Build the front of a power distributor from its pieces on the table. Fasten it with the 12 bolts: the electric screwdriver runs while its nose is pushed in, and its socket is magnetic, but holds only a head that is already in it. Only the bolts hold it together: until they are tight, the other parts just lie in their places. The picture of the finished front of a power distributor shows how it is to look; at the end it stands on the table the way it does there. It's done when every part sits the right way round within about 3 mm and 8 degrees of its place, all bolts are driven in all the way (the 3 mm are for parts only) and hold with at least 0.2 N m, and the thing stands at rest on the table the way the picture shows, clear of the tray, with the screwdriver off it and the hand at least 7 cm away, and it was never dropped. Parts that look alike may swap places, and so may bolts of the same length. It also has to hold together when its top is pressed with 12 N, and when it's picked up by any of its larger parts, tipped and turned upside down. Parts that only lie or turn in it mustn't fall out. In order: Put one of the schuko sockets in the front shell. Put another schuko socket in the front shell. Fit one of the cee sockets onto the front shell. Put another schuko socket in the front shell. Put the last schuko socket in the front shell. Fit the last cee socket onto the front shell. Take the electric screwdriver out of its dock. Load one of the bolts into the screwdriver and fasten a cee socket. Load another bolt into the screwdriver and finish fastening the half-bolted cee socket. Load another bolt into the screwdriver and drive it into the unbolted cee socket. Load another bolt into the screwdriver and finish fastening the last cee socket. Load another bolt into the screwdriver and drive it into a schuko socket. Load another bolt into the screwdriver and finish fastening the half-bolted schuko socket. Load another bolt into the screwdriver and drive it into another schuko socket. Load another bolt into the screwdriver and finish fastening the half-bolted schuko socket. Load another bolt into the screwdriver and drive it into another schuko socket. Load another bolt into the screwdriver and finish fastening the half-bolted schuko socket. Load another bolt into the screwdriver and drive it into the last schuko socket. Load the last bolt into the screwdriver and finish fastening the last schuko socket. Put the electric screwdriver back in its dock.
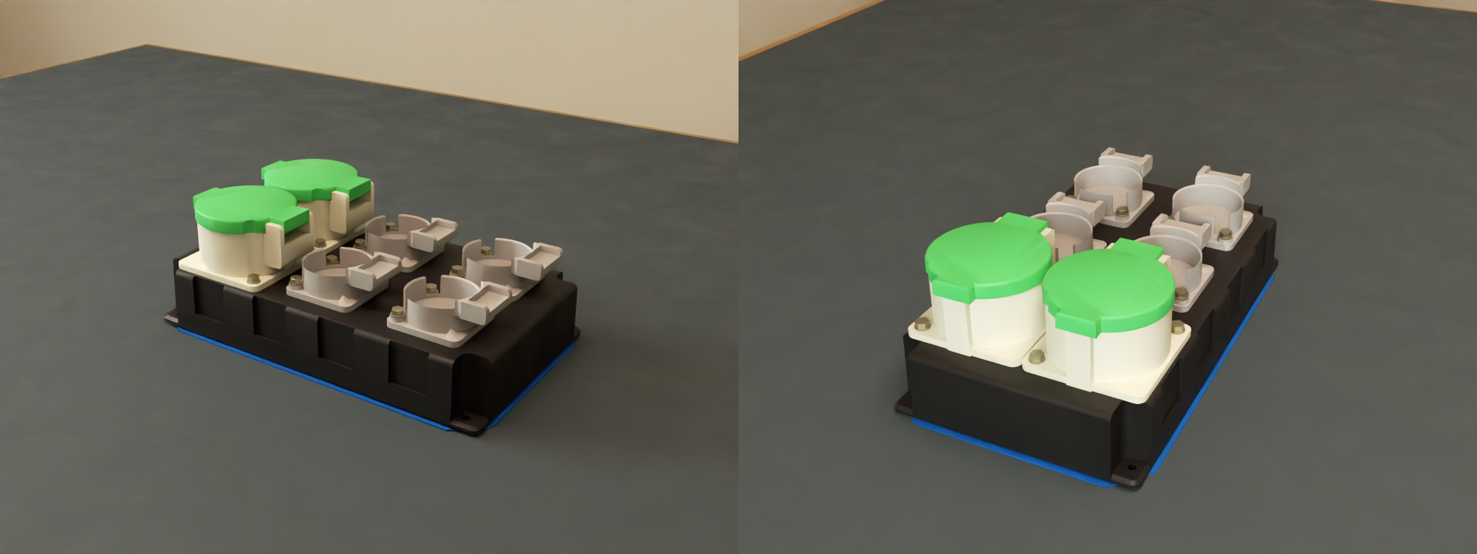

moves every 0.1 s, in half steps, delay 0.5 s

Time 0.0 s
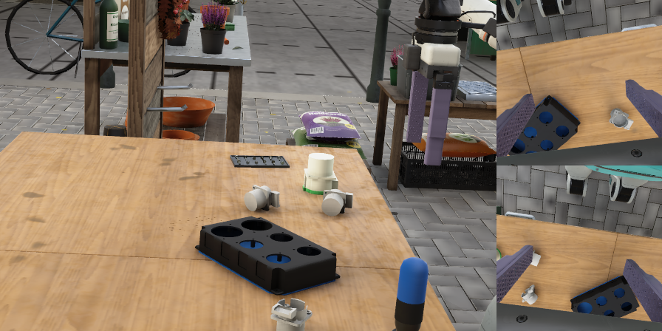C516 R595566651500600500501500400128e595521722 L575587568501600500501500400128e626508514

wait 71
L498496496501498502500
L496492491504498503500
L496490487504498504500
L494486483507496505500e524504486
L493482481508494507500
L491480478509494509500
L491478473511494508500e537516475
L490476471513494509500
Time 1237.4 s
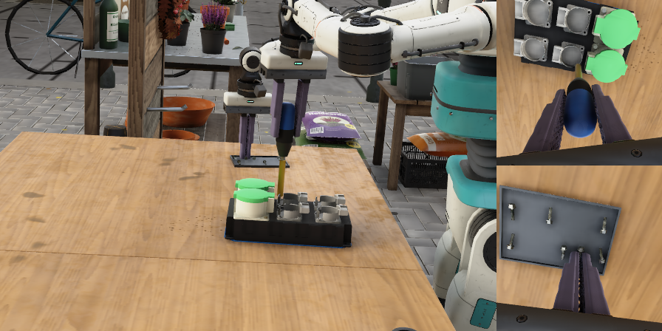C516 R507654792500600503402500482003e578561791 L525607669496599511405500470036e551549590

hold
hold
hold
hold
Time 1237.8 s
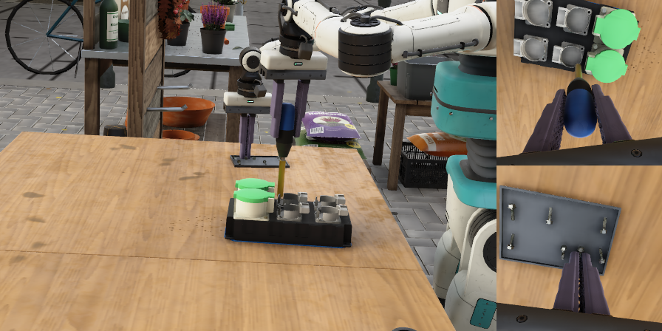C516 R507654792500600503402500482003e578561791 L525608669496599511405500470036e551549590

hold
hold
L503512501
L503514501
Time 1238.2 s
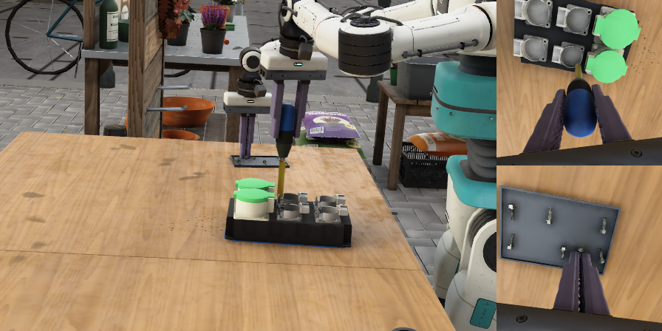C516 R507654792500600503402500482003e578561791 L525608669496599511405500470036e551549590

hold
hold
L502512499
hold
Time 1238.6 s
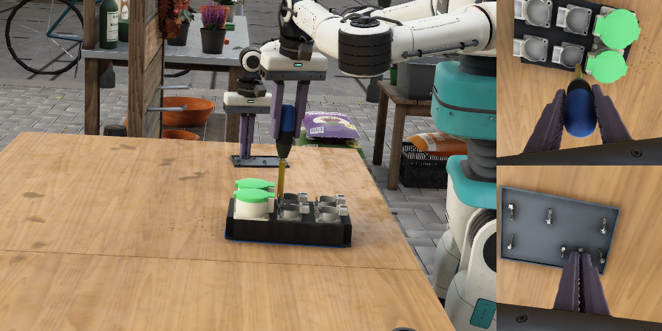C516 R507654792500600503402500482003e578561791 L525608669496599511405500470036e551549590

L502512499
hold
L503514501
hold
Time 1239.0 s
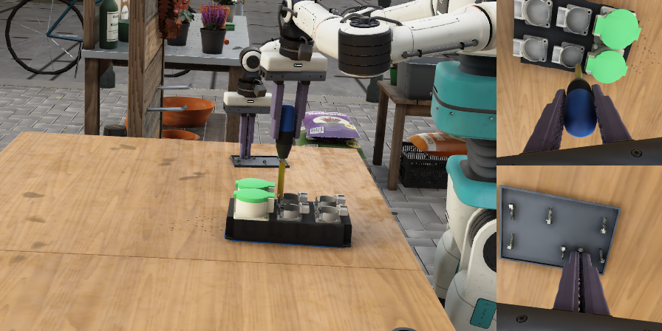C516 R507654792500600503402500482003e578561791 L525608669496599511405500470036e551549591

R500500500
R500494500
R499486498
R500474491496500500500
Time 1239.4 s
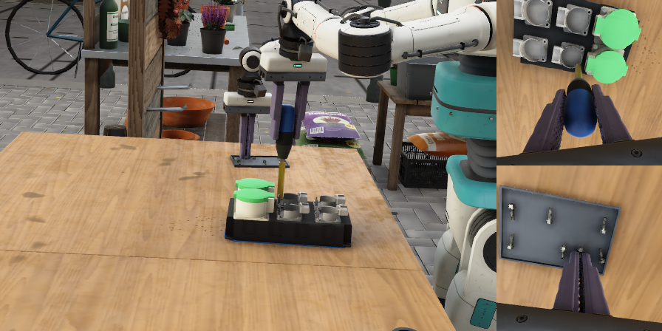C516 R507654792500600503402500482003e578561791 L525609669496599511405500470036e551549590

R501466479491502500500
R505466460483504502500 L504514498
R507472443477506503500
R509476428470506502500
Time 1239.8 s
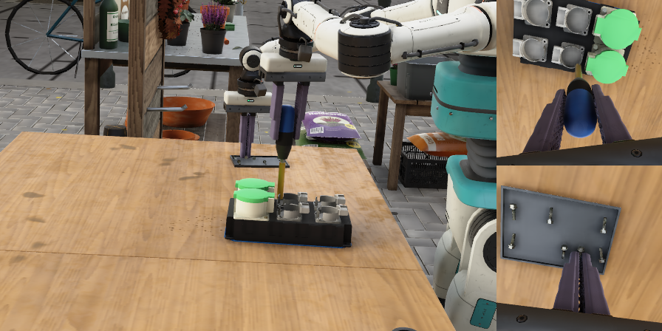C516 R508653792500600503402500482003e578560791 L525609669496599511405500469036e551549591

R510480421467506501500e517502516 L503514501499500498500
R509484420465506502500
R507486419465506502500
R508488418465506502500
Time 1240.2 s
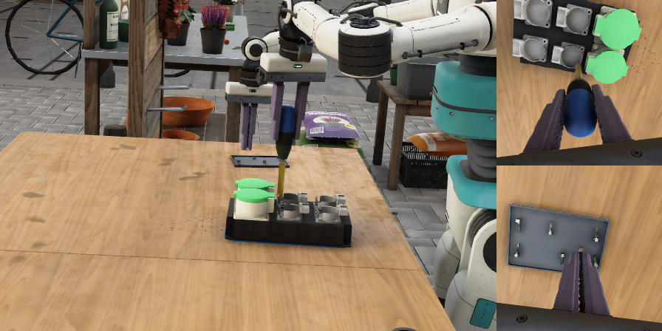C516 R508646785498600494401497484003e581558795 L525609669496599511405500470036e551549590

R509488420467508501500
R509488420467506501500
R509490420464506500500e513520500
R507492420464506500500
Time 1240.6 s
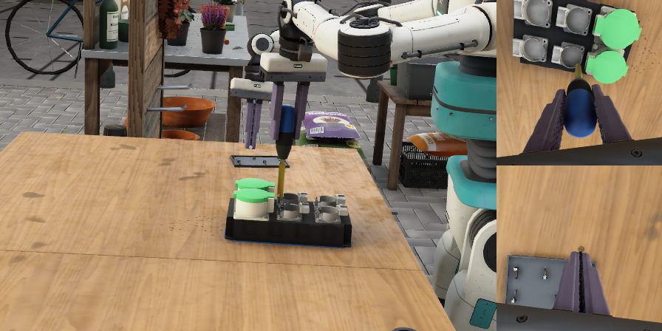C516 R510642768496596471401493490003e585559799 L525609669496599511405500470036e551550591

R508492422466506499500
R510494421466504499500
R510494421464504500500
R508496422466506499500
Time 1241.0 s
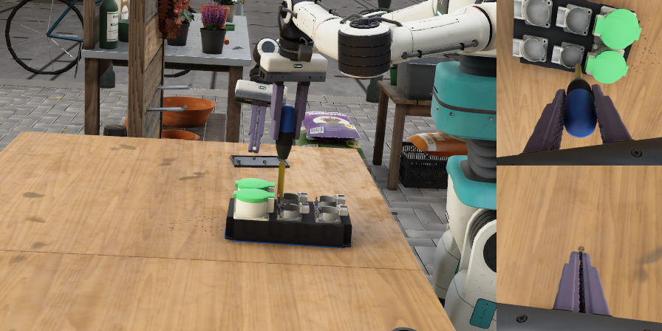C516 R512639750493585448401490497003e588563800 L525609669496599511405500470036e551550591

R508498422466504499500
R508502422466504499500
R510504426465504497500
R510504426465504497500e504544462
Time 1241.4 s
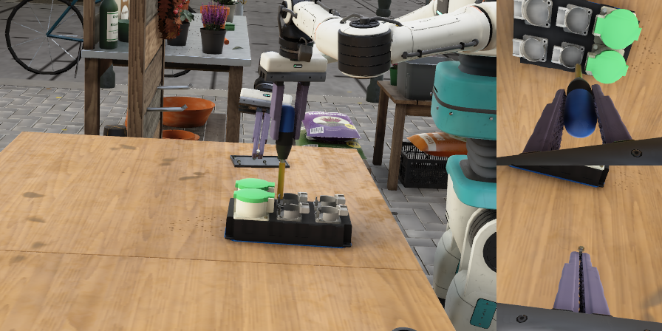C516 R515637733491569428400491504003e591569799 L525609669496599511405500470036e551549591

R508506427468502498500
R508510427470502497500
R507508428472502498500
R503506434479502499500
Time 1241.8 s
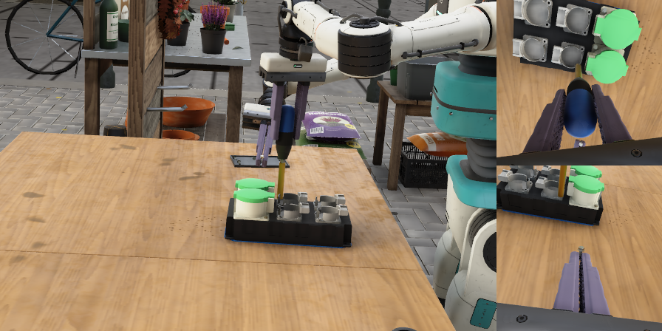C516 R517637716489549413401494509003e593579793 L525609669496599511405500470036e551549591

R500504446488502499500
R499504462
R497502477
R498500487
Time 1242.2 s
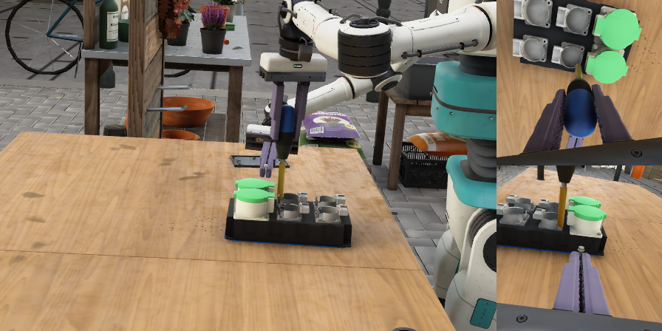C516 R519638700489527404401498511003e593589784 L525609669496599511405500470036e551549591

hold
hold
hold
hold
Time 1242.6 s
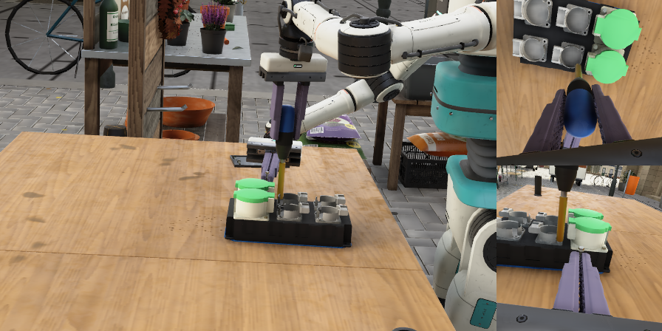C516 R519639690487519403401500513003e593594775 L525609669496599511405500470036e551549591

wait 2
L502510499
L502506499
L503498501
L503490501500500500500
L501484502
L500478500
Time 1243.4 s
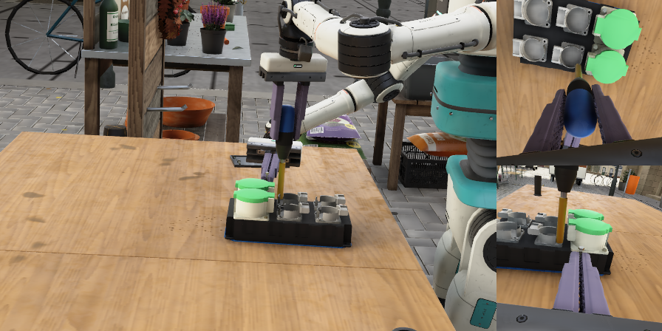C516 R519639689488519403401500513003e592594775 L525609669496599511405500470036e551549591

L500476500
L500488500
hold
L500498500
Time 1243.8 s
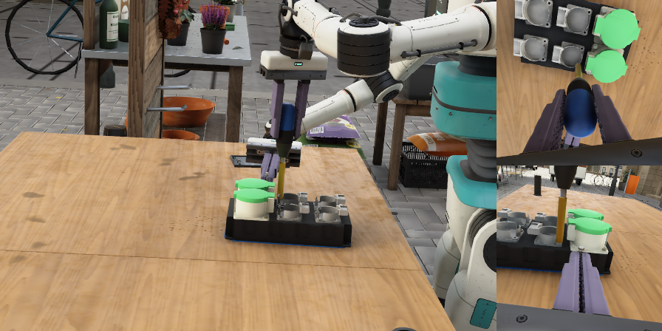C516 R519639689488519403401500513003e592594775 L525608669496599511405499470036e551549591

hold
hold
hold
hold
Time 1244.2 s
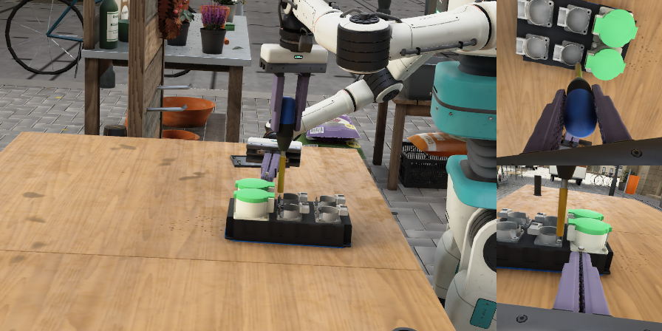C516 R519639689488519403401500513003e592594775 L525604669496599511405500470036e550548591

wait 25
L500490500
L500478500
L498462505
L495450513
L489452532
L482462549
L476482568
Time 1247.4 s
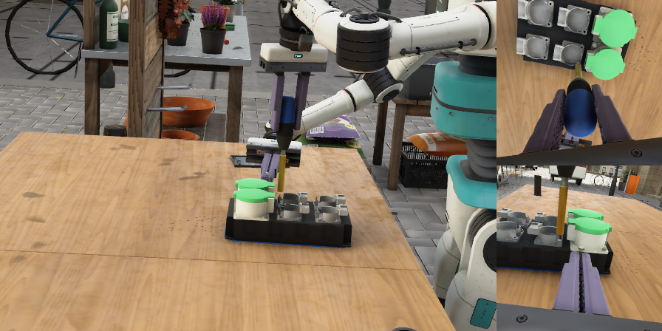C516 R519639689488519403401500513003e592594775 L525603669497599511405500470036e550547591

L472502579
L476516570
L483522551
L490520529
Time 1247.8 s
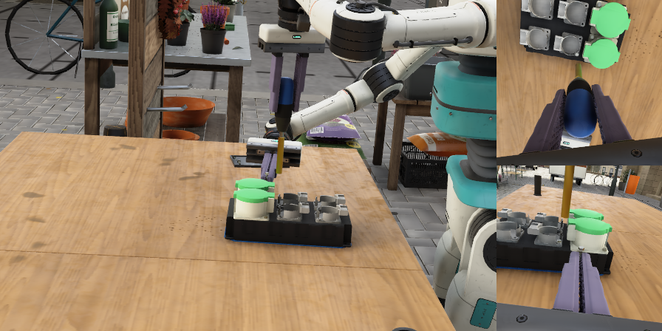C516 R519639689488519403401500513003e592594775 L523594674497599511405500470036e548543595

L496514511
L499506503
L500502500
hold
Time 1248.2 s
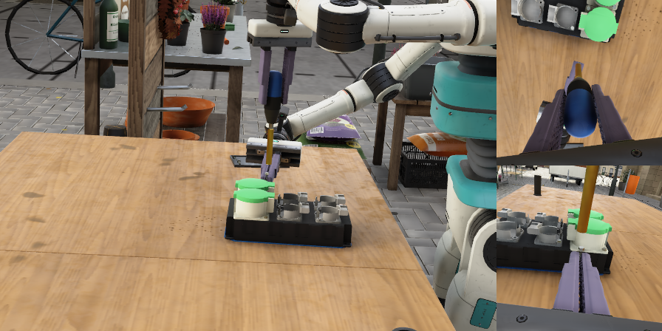C516 R519639689488519403401500513003e592594775 L518595689497599510405500470036e543542611

hold
hold
hold
hold
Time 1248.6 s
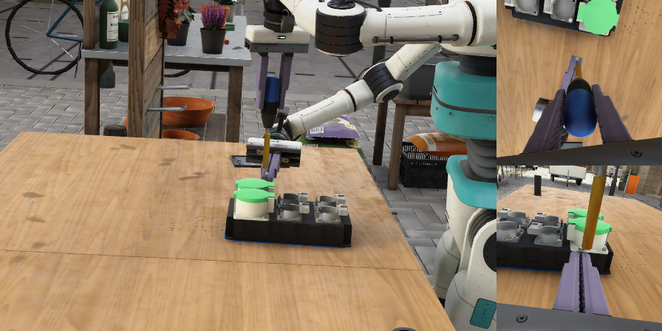C516 R519639689488519403401500513003e592594775 L517598692496599511405500470036e543544614

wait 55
L502498490500490500500
L505500479500476500500
L505502479502470499500
L502506490501468497500
L500506500499466498500
L501506502498466501500
L501502502500500500500
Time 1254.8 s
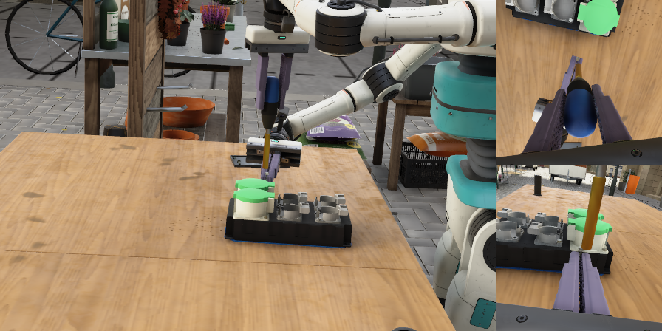C516 R519639689488519403401500513003e592594775 L517598691496599510406500467036e543544613

R500498500 L501500502500548500500
L500498500500576500500
L502498499502584499500e500492496
L502498499502584499500
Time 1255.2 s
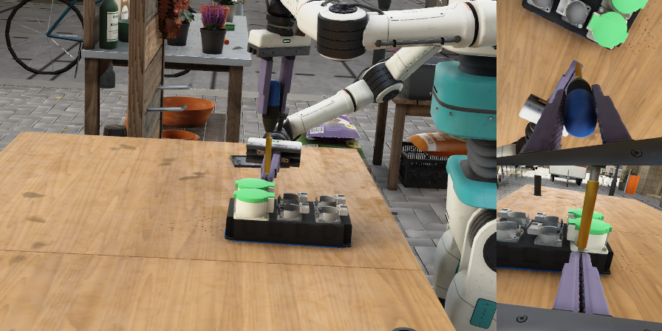C516 R519639689488519403401500513003e592594775 L518599689495599510417501445036e544545611

L502498499500582500500
L503498501500582500500
L501498502500582500500
L501498502500534500500
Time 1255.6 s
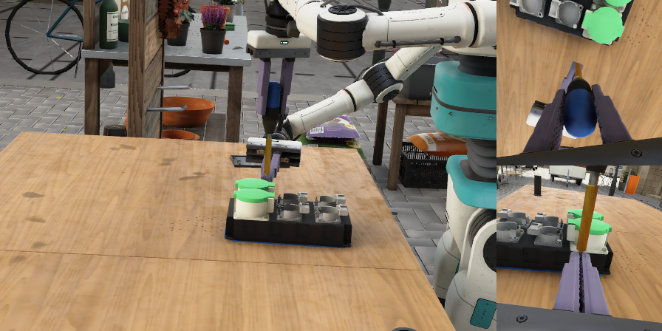C516 R519639689488519403401500513002e592594775 L518600689497599510405500468036e544546611

L500498500500466500500
L501498497500428500500e502498486
L500498496500418500500
L499498498499416498500
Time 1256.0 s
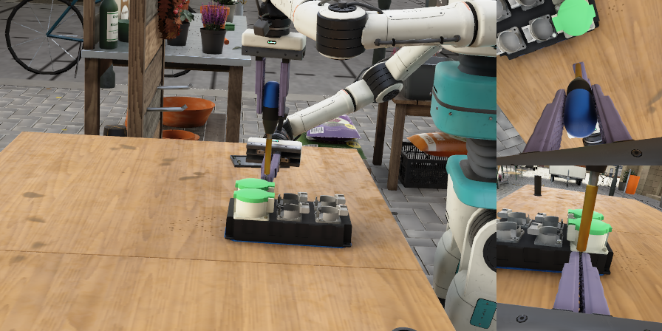C516 R519639689488519403401500513002e592594775 L518600689503599511404500529036e543545612

L500498500499416498500
R501500502 L501498502500418500500
L501498502500418500500e499496503
L498498501499416498500
